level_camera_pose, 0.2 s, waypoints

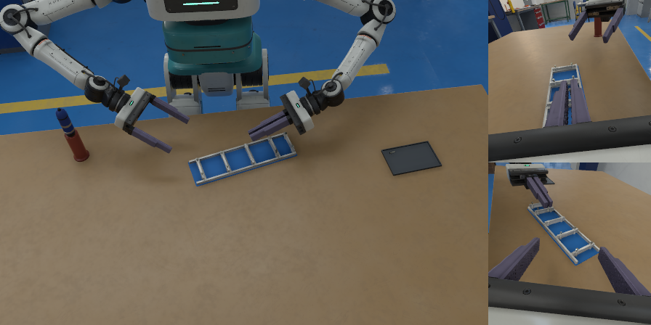R -250 1067 957, 85 42 -32, -35 0 -94, 109. L -25 1086 961, -90 30 -31, -32 1 95, 6. Base. Camera 1920, -4 78 62, 100 5 0
R437767489585542468465500406109 L494772490410530469468501595006 B500500500

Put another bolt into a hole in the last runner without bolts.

L490774491409526469467499595000
